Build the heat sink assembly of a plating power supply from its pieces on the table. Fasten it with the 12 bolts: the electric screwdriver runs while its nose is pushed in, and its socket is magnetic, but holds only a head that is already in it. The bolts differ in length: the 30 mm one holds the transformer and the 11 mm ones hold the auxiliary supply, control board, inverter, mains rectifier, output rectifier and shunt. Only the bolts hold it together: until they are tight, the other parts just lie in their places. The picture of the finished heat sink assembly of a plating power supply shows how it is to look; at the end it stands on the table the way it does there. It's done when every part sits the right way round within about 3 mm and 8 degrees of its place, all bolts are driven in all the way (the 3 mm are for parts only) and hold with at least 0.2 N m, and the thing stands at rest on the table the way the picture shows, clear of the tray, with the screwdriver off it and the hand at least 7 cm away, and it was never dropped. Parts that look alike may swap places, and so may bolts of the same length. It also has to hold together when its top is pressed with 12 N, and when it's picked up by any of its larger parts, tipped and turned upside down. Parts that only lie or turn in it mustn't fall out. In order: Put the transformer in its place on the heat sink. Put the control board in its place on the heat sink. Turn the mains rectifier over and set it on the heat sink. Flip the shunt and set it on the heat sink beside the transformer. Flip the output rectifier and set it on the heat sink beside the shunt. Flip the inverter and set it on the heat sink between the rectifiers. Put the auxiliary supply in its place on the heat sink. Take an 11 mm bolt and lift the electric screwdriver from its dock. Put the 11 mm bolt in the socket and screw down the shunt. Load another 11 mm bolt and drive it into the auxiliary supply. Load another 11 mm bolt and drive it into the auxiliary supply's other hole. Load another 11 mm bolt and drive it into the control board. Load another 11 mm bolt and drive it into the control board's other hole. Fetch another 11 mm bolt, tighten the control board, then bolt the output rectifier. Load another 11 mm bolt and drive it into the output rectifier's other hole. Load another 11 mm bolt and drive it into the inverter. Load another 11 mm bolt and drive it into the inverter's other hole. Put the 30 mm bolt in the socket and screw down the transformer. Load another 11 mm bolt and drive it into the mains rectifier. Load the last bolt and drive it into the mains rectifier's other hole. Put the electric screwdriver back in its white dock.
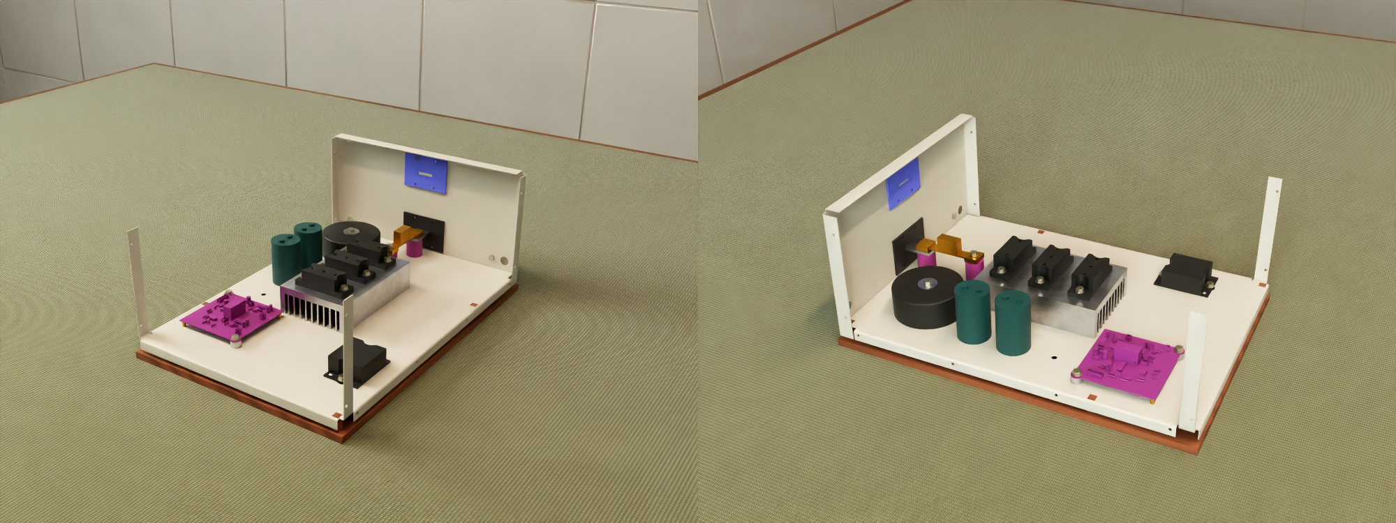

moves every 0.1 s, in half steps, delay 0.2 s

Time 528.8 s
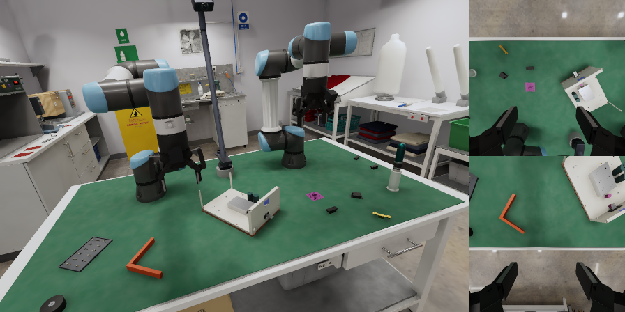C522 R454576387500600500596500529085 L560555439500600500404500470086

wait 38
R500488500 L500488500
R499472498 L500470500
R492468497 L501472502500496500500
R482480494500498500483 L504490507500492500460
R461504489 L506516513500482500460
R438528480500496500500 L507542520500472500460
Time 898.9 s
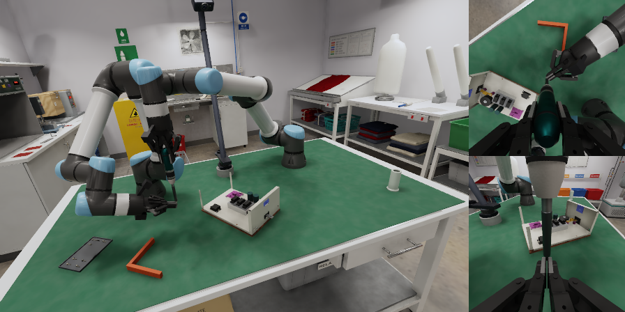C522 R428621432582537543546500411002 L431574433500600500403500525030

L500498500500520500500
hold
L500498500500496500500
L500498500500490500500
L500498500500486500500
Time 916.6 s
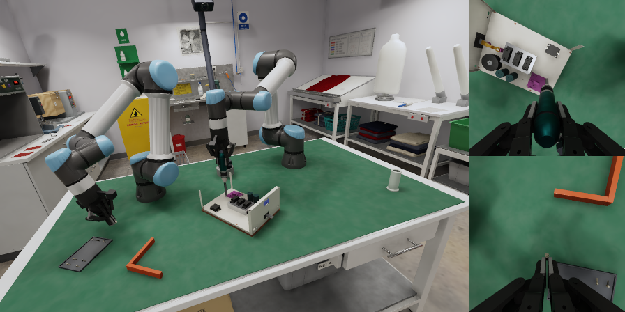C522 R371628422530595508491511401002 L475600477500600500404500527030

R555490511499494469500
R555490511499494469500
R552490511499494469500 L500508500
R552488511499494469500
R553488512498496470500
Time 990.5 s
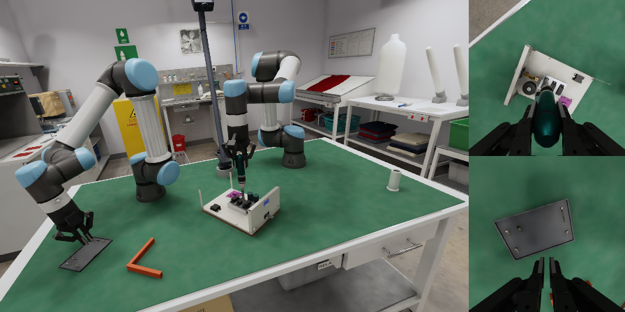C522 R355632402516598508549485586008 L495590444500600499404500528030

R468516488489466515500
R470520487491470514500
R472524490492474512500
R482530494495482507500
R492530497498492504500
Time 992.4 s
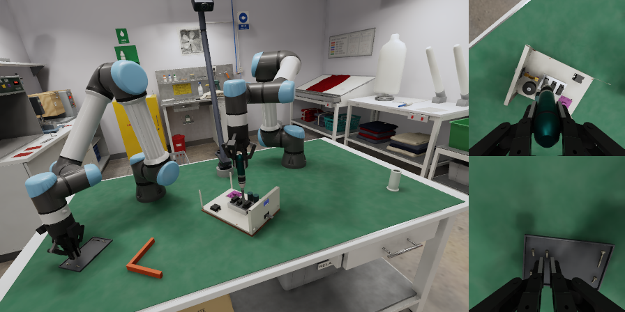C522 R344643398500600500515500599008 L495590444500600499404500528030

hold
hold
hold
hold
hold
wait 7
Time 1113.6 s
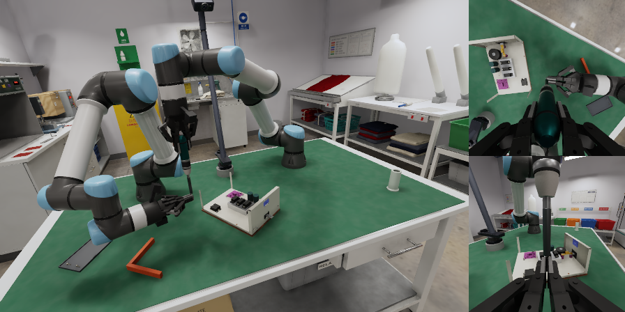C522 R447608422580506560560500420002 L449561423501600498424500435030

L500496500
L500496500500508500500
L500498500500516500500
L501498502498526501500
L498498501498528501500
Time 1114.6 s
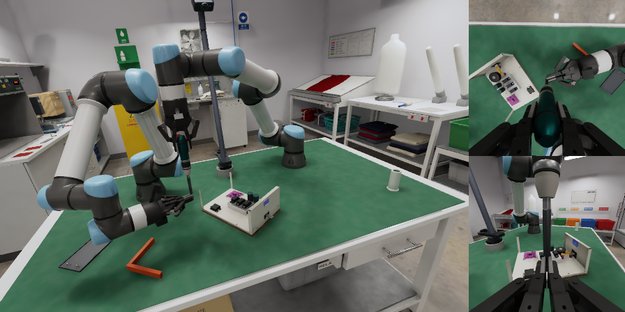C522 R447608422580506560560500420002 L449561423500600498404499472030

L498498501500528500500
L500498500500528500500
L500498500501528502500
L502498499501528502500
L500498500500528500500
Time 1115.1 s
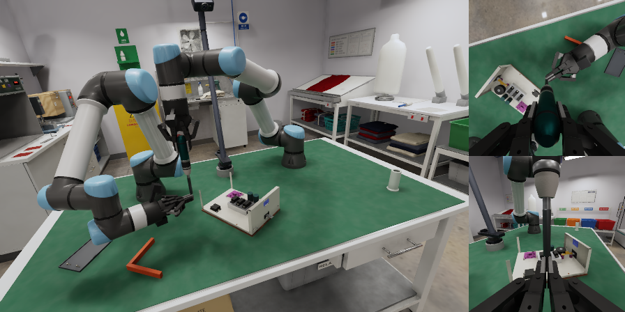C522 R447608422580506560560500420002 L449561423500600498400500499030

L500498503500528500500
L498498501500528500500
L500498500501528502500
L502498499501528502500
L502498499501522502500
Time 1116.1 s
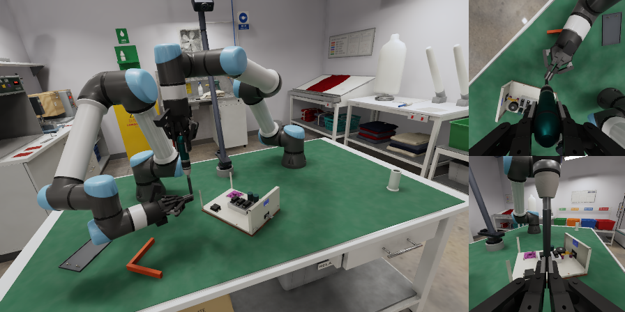C522 R447608422580506560560500420002 L449561423499600499408499540030

L500498500501484502500
L502500499501484502500
L500500500500488500500
L500498500500500500500
L500498500500506500500
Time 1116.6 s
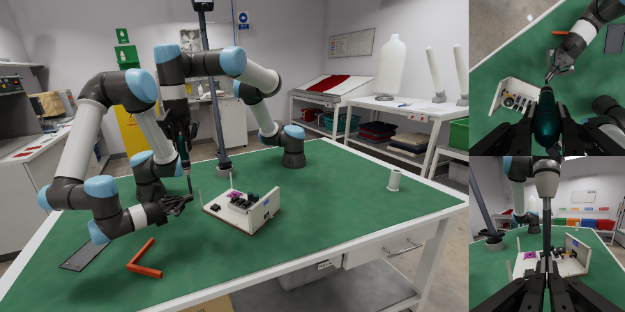C522 R447608422580506560560500420002 L449561423499600499404499526030

hold
hold
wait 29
R500500500500500500514
R500500500500500500511
hold
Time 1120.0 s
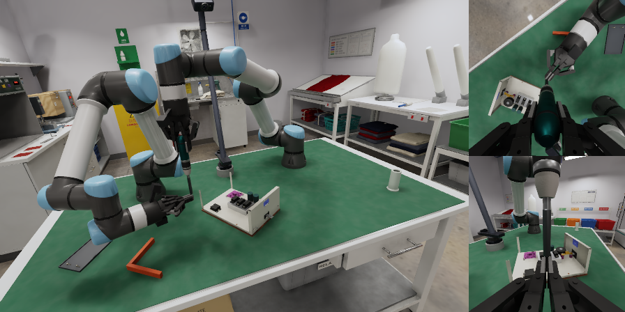C522 R447608422580506560560500420002 L449561423499600499404499527030

hold
hold
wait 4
R488498492 L500490500
R470496478 L500478500
R454498468492500499500 L501464502
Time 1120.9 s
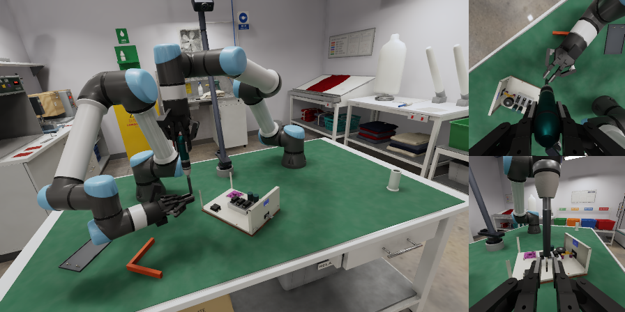C522 R447608422580506560560500420017 L449561423499600499404499527030

R444504466480498499500 L500456500
R444506472470498499500 L504458502
R446510478465496499495 L510468505
R450510482463494500500 L521480509
R454512484463494500500 L532490512
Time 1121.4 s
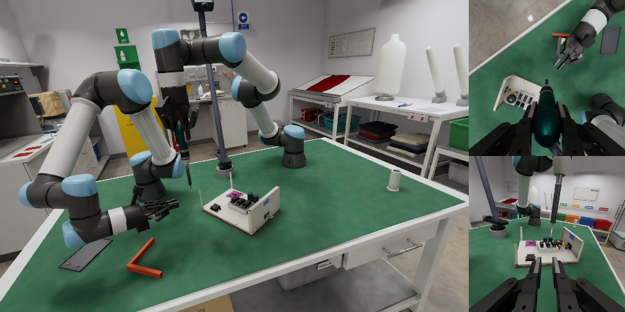C522 R434609414579515559561487422017 L450551424499600499404499527030

R456512486463492500500 L547498517
R457512487463490500500 L558508524
R460512487462490502500 L565516526
R461512489462490502500 L566518527
R462512490464488502500 L563520527
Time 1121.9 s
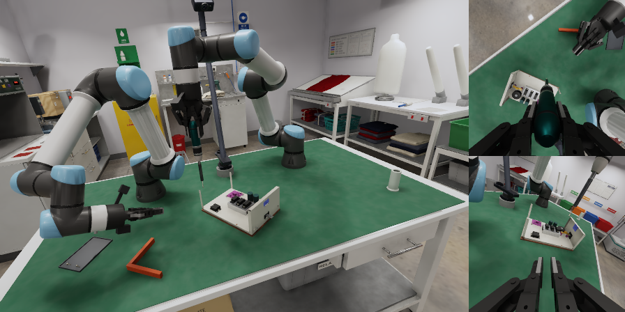C522 R421612410575535555566461435012 L462551428499600499404499527030

R461512489466486503500 L563522527500500500500
R462512490466486503500 L562524526
R461512492466484503500 L564524524
R460512490466484503500 L562524526
R461512489466482503500 L563524527
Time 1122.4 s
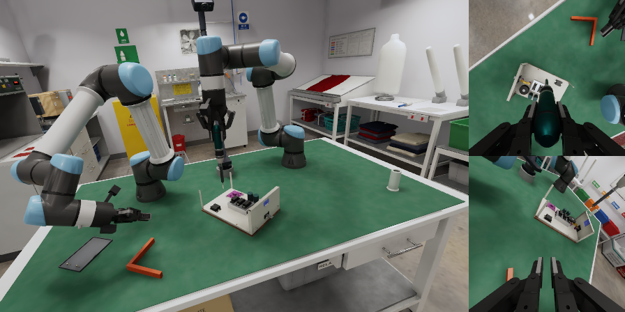C522 R410615407569553549572444460012 L479558435498600499404498527030

R461512489467482505500 L562522526
R461512489467480505500 L565524526
R461512489468480506500 L562524526
R461512489470480508500 L559526525
R460512490471478507500 L561528524
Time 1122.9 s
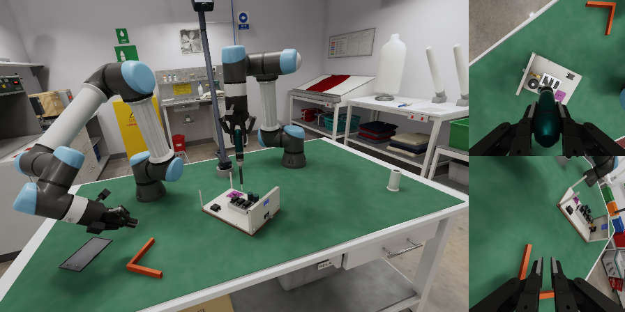C522 R399619404559569541578438492012 L497566442498600499404498527030

R460512490471478507500 L561530524
R461512489470478508500 L554534522
R461512489471476509500 L545536519
R460512490474474510500 L530538513
R461510489474476510500 L517536507
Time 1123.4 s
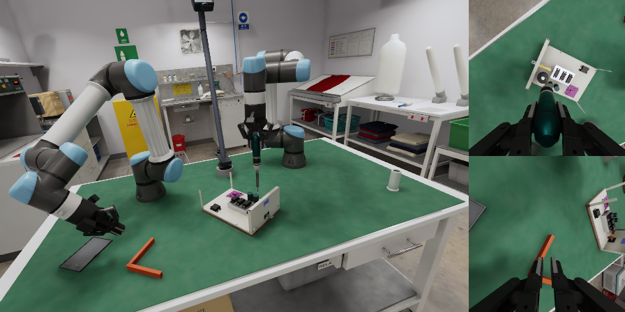C522 R388622401547583530580445525012 L513575448498600499404498527030

R461512489472474511500 L507532502
R461512489474474512500 L501528502
R460512490476474513500 L500522500
R460512490476474513500 L500516500
R461512489476474513500 L500510500
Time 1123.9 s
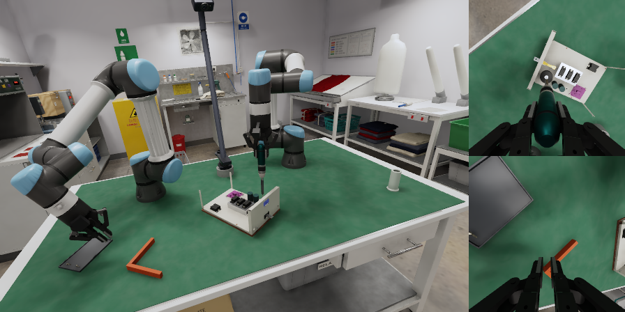C522 R377626398533592519574462555012 L516584450499600499404499527030

R461512489478472514500 L500508500
R461512489481472514500 L500506500
R460512490480472517500
R458514489480472517500
R460516487480472517500
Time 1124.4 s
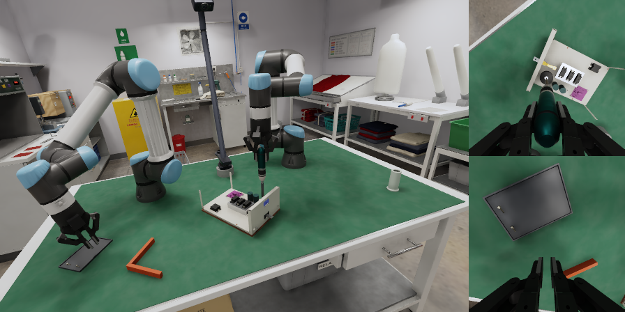C522 R366629395519598506560484579012 L516587450499600499404499527030

R461520489483472517500
R461520489485472519500
R464526489486474517500
R468530491488476516500
R479534494492484512500
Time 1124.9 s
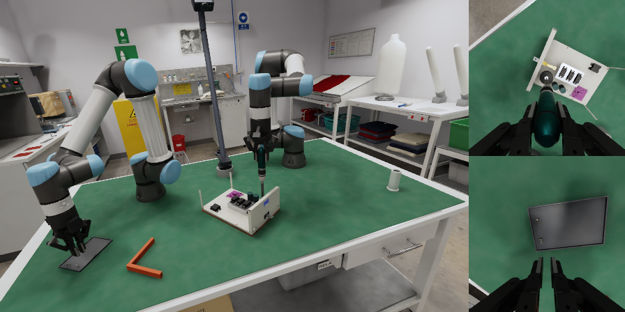C522 R354634391503600493537505593012 L516587450499600499404499527030

R490534498495492507500
R498530501
R500522500
R500512500
hold
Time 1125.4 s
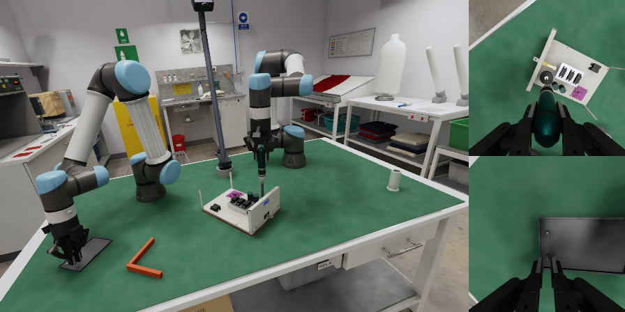C522 R350642391497599488527512596012 L516587450499600499404499527030

hold
hold
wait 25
R500502500500502500500
R500508500500506500500 L500500500
R500512500500510500500 L500504500
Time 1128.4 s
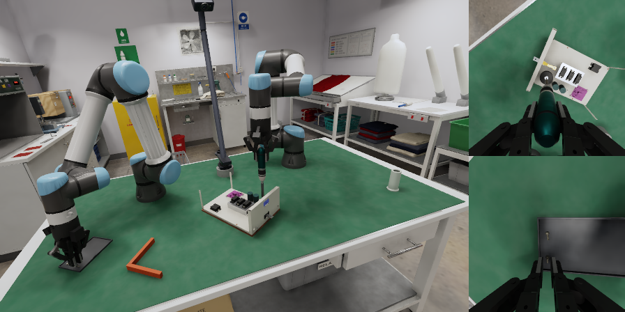C522 R350643391497599488527512596012 L516587450499600499404499527030

R500512500 L500506500
L502504499
R500504500 L502504499
R502504499
L500500500
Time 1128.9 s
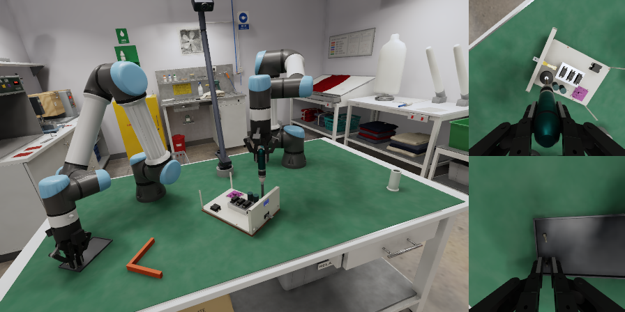C522 R350645391496599489531512594012 L516588450499600499404499527030

R500504500500500500495
hold
hold
hold
hold
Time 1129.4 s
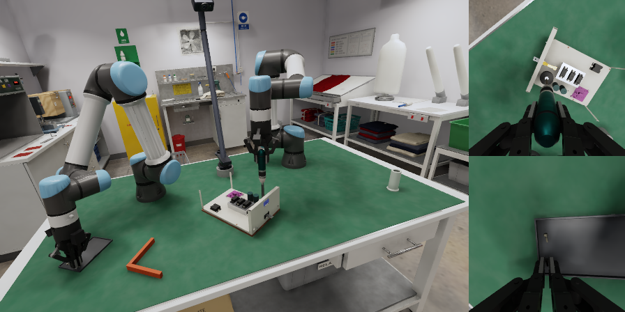C522 R350645390496599488532513594006 L516589450499600499404499527030

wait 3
R503504503
R501502507
R501500510
R499500511
R498500513
R498502510
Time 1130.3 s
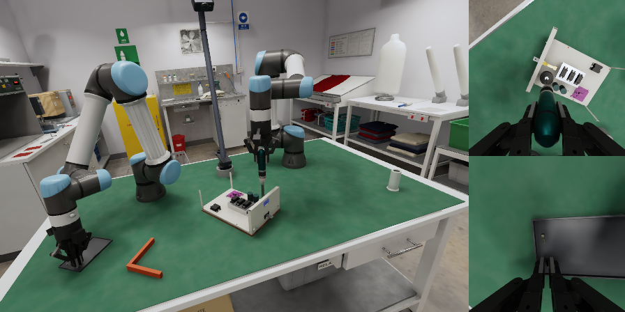C522 R350645392496599488531512594006 L516589450499600499404499527030

R500506503
hold
R500506500500500500506
hold
R498504501
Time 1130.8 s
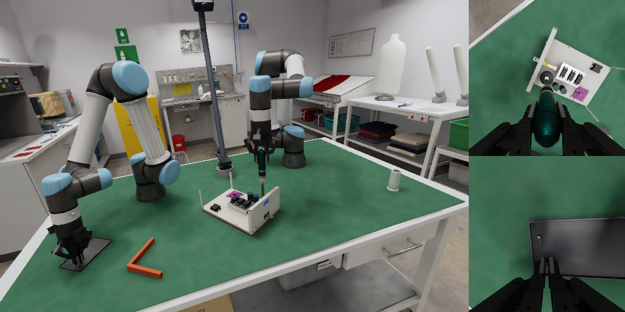C522 R350645393496599488531513594004 L516589450499600499404499527030

hold
hold
hold
R500500500
R500492500
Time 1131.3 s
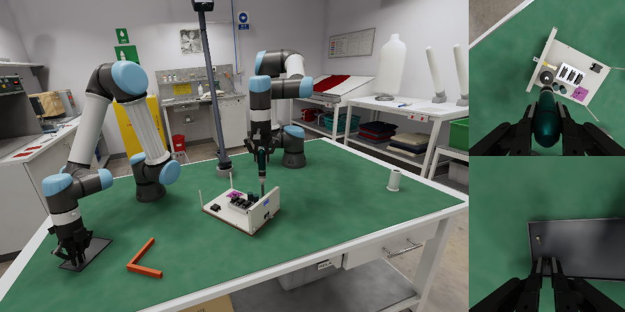C522 R350645393496599488531513594012 L516589450499600499404499527030

R502486499503500500497
R505490496509500498500
R510498496512500495500
R512500495514500495500
R512500495514500495500
hold
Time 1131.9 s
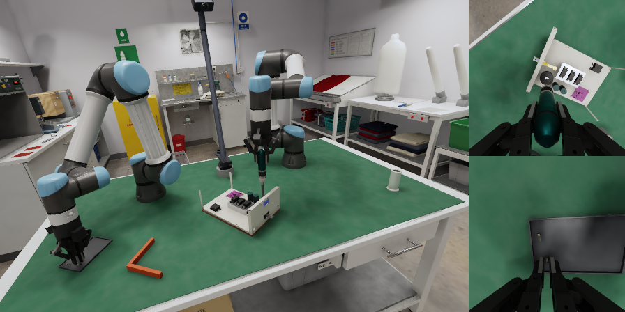C522 R351644393498600493532507595008 L516589450499600499404499527030

R502500499
hold
hold
hold
hold
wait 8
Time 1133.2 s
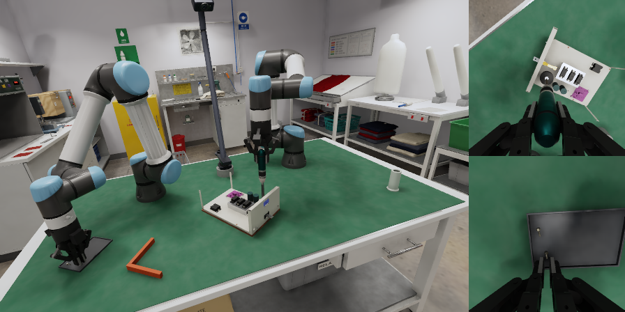C522 R353644392500600499532501595008 L516589450499600499404499527030

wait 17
R500502500502498499500 L500502500
R500506500502492499500 L500512500
R502510499501490502500 L500518500
R502510499 L500516500
R500506500500498500500 L500510500
R500504500 L500506500
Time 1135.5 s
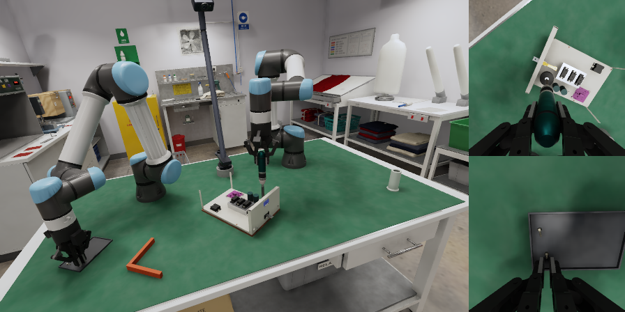C522 R353645392500600500527500596008 L516591450499600499404499527030

L500504500
L500504500
R500502500500500500495 L500504500
L502502499
R500502500500500500494
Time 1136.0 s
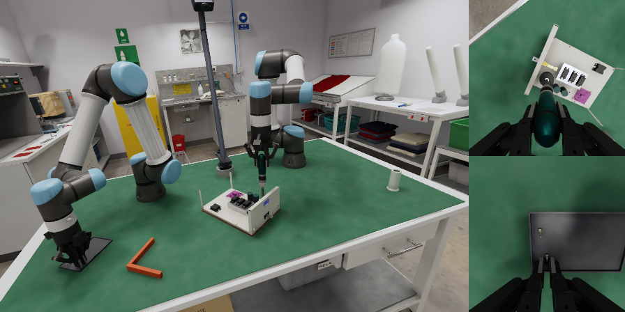C522 R353646392500600500526500596008 L516594450499600499404499527030

L500500503
L498500504
L497500503
R500498500 L496500498
R500490500 L499500496
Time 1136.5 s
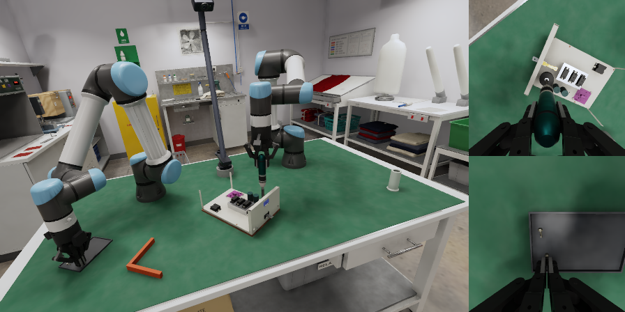C522 R353646392500600500526500596002 L516594450498600499404499527030

R500482500 L502500496
R500480500 L504500499
R500486500
R500492500 L500500503
hold
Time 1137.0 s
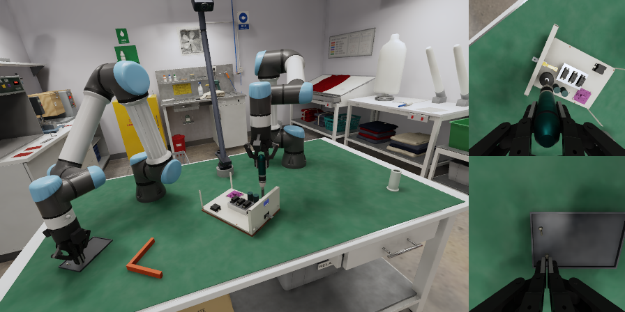C522 R353643392500600500526500596002 L516594449499600499404499527030

hold
hold
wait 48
R501494502 L500502500
R504480502500504497500 L500504500
R510468505500512494500 L500508500
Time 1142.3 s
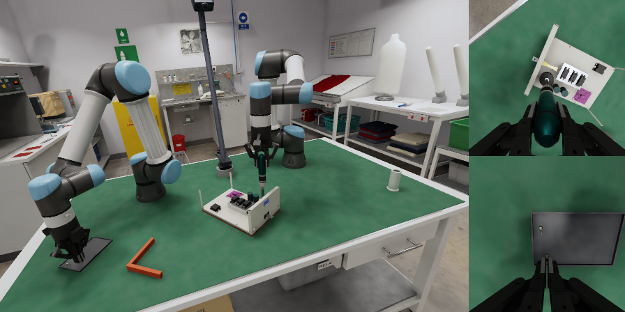C522 R353642392500600500526500596002 L516594450499600499404499527030

R516468510502520490500 L500510500
R523474514504528486500
R524480516505532485500 L500508500
R526484517507532483500
R527488516507532483500
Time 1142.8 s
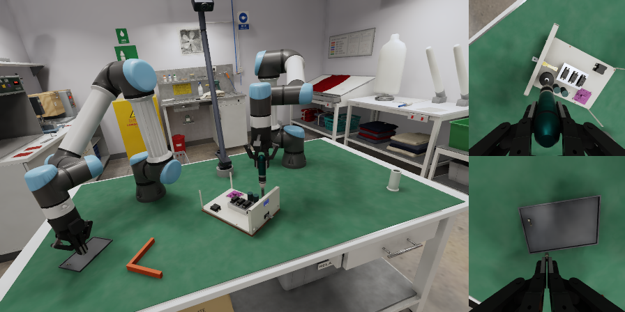C522 R357635395508600501543496590002 L516595450499600499404499527030

R527490516508532482500
R527492516508532482500
R527492516510530484500 L500508500
R527492516511530485500
R527492516512532484500
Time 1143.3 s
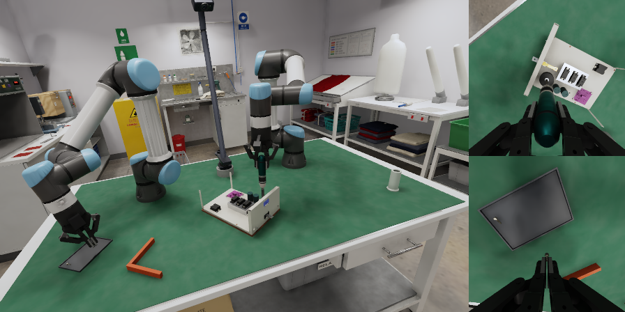C522 R365632399524597503566482572002 L516595450499600499404499527030

R527494516512530484500
R526496517512530484500
R526496517515530484500 L498508501
R527494516515530484500
R527494516517528486500
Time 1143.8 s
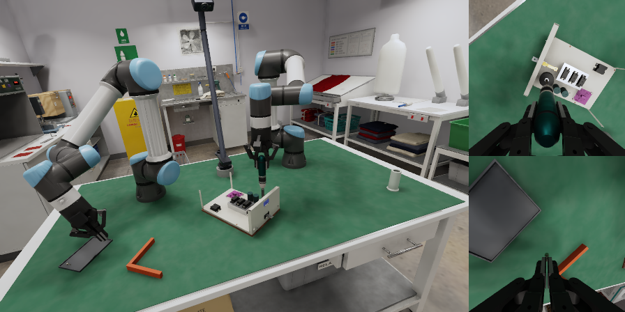C522 R372630404538592504581464547002 L516595450499600499404499527030

R529496518518528484500
R527496516518528484500 L500508500
R527494516518528484500
R526494517519528486500
R526494517522526486500
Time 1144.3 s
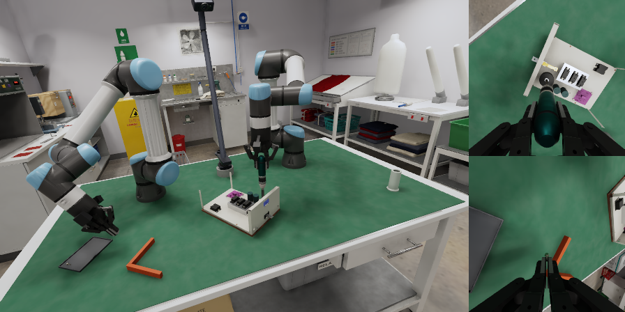C522 R380628408552585506583448517002 L516595450499600499404499527030

R527494516522526486500
R527496516522524486500 L500508500
R527496516524524485500
R526494517524524485500
R524494516524524485500
